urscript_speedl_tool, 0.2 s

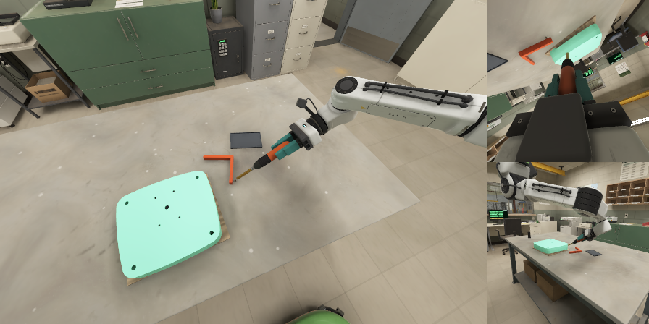R 111 424 326, -80 51 -32, 16 -33 -93, 30. Base. Head -20 56. Camera 1364, 0 83 56, 100 0 0

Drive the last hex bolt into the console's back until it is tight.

speedl(in_tool([0.132, 0.010, -0.044, 0.35, -0.64, 0.20]), a=5)
rq_move(252)
set_base([0.000, 0.000, 0.00])
set_head([0.00, 0.00])
